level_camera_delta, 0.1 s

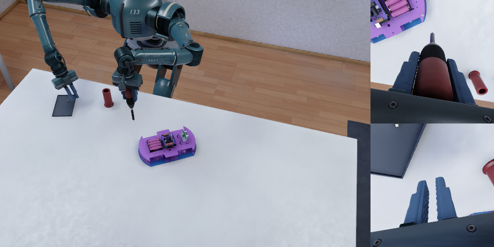R -536 1308 1353, 35 88 -31, 76 -8 64, 12. L -225 1108 1145, 1 100 1, -95 0 31, 35. Base. Camera 1378, 0 74 67, 100 0 0

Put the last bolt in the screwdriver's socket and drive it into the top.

R471507522521508521500 L545498473499508500465 B500500500
